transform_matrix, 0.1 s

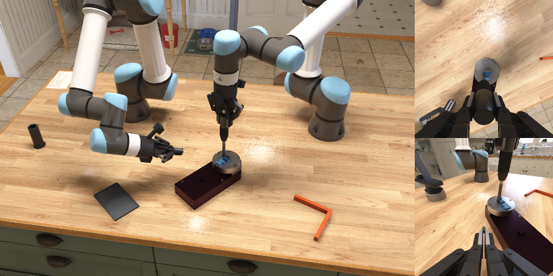R 412 -140 118, -45 77 -44, 86 50 0, 2. L 375 25 251, 1 0 -100, 50 87 0, 30. Camera 1408 142 1025, -76 -13 -64, -16 99 -1
right matrix: -0.223 0.864 -0.451 0.412 0.385 0.503 0.774 -0.140 0.896 -0.001 -0.445 0.118; gripper: 0.002
left matrix: -0.867 0.498 0.011 0.375 0.498 0.867 -0.002 0.025 -0.010 0.003 -1.000 0.251; gripper: 0.030

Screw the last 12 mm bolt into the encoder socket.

right matrix: -0.223 0.864 -0.451 0.412 0.385 0.503 0.774 -0.140 0.896 -0.001 -0.444 0.118; gripper: 0.000
left matrix: -0.867 0.498 0.005 0.375 0.498 0.867 -0.004 0.025 -0.006 -0.001 -1.000 0.247; gripper: 0.000
